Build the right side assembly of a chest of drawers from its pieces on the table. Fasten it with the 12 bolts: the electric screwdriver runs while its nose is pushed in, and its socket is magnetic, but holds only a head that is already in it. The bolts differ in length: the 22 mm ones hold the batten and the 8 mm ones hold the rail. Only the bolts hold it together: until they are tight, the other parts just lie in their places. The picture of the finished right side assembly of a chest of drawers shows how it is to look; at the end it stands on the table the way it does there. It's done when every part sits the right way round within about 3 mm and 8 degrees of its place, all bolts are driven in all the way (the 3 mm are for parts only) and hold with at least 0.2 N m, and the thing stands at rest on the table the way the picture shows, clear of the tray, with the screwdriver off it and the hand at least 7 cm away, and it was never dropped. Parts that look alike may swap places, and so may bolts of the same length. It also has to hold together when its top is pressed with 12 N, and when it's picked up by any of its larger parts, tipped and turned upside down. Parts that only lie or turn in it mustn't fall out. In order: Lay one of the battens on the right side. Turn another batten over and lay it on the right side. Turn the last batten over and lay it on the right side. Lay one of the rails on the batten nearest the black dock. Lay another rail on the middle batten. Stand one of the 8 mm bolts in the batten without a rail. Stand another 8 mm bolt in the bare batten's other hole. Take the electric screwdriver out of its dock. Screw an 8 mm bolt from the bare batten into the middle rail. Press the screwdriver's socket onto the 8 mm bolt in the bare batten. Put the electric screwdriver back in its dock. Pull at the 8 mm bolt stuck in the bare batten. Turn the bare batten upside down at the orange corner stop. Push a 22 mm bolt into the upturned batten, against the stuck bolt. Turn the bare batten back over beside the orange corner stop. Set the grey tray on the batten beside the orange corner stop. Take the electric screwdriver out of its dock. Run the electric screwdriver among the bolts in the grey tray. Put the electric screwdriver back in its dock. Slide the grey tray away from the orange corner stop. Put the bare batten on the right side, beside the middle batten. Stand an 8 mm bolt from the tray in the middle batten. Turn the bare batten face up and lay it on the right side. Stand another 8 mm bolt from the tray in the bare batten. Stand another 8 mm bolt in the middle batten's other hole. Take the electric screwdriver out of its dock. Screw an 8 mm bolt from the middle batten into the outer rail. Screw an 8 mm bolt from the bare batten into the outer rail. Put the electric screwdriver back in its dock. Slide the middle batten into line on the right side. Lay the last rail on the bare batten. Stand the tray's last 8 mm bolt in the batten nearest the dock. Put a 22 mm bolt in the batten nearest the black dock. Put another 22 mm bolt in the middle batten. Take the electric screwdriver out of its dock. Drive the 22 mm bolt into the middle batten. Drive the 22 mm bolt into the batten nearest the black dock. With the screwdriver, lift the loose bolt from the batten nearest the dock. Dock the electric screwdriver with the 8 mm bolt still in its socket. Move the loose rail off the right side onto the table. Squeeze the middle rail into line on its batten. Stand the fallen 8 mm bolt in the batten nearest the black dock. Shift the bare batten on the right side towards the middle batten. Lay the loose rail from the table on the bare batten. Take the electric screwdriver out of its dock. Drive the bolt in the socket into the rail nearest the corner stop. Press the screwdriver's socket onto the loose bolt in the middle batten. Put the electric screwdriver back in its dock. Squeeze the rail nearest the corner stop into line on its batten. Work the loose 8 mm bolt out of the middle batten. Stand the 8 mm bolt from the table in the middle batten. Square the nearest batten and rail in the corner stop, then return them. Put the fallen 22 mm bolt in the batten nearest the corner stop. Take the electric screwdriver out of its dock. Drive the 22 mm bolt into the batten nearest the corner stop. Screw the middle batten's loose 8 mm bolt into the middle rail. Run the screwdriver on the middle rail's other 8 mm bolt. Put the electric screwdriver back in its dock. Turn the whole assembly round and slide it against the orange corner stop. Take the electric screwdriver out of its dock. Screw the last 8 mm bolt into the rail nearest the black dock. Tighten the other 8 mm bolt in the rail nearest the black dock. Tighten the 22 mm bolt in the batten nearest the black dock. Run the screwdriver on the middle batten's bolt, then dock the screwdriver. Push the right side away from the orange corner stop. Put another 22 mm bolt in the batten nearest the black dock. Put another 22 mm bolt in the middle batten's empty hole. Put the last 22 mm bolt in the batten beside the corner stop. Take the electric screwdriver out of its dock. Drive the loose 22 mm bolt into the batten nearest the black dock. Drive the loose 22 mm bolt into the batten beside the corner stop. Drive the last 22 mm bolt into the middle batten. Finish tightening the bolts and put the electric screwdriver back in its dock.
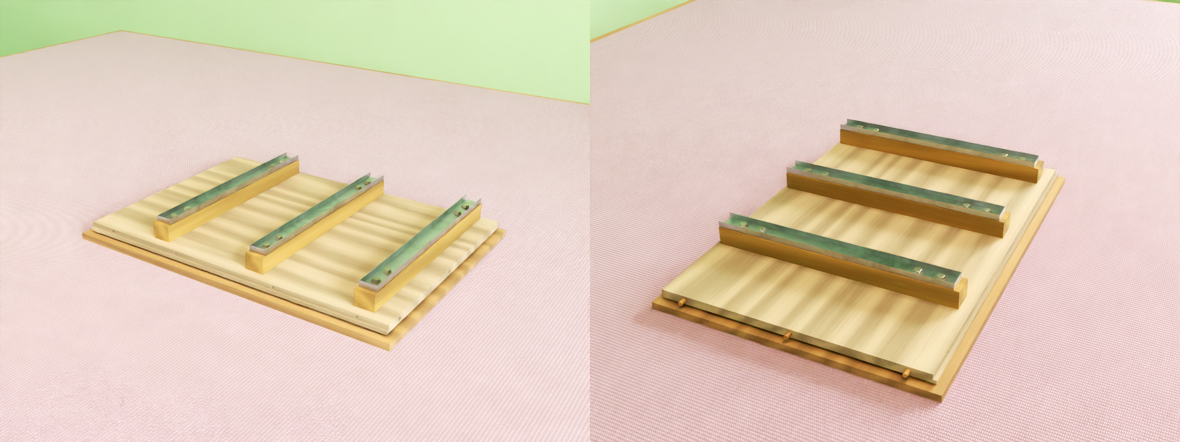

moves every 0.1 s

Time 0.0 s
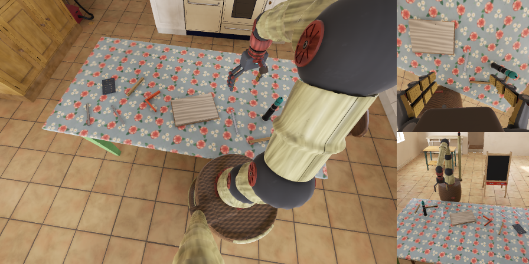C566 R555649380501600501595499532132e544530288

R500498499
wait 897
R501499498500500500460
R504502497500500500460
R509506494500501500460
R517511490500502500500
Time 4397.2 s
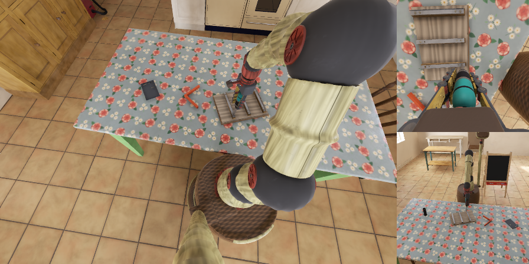C566 R554675370500600498523498403034e545535295

hold
hold
hold
R500501498500498500500
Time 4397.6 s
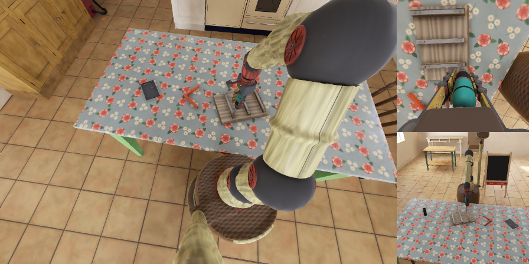C566 R554675370500600498523498403034e545535295

R500500498500495500500
R500491498500494500500
R500476498
R502471498
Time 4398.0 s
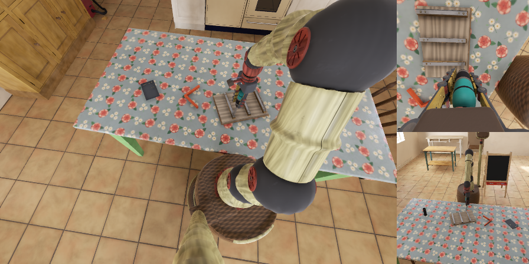C566 R554671369500600498529498404034e545534291

R504477500
R505490500
R503496501
hold
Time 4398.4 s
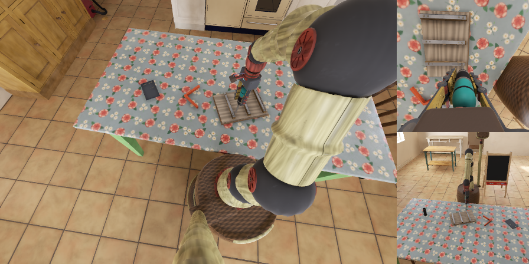C566 R555666369500600498529498404034e545533289

hold
hold
hold
hold
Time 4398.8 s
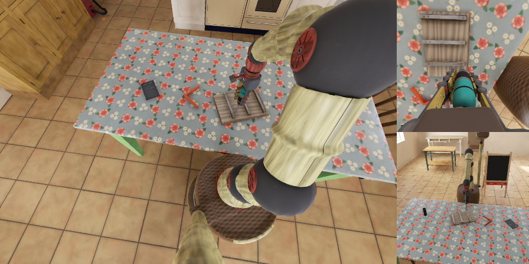C566 R555666369500600498529498404034e545532289

hold
hold
hold
hold
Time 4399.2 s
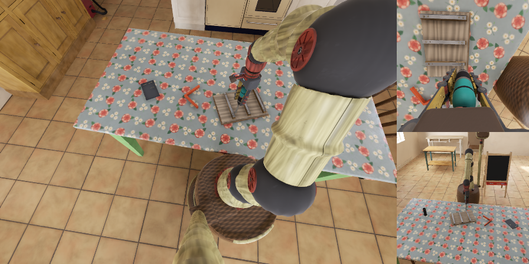C566 R555666369500600498529498404034e545532289

hold
hold
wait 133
R500498500
R501498504500501500500
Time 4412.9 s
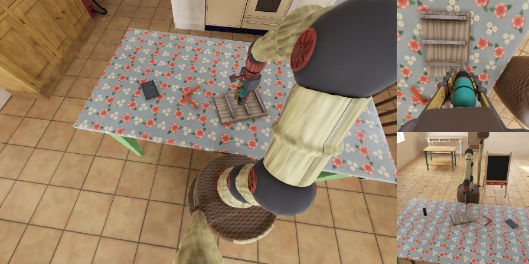C566 R555666370500600498529498404034e545532289

R503498510500502500500
R507499519500504500500
R511501528501506500500
R514501538501508500500
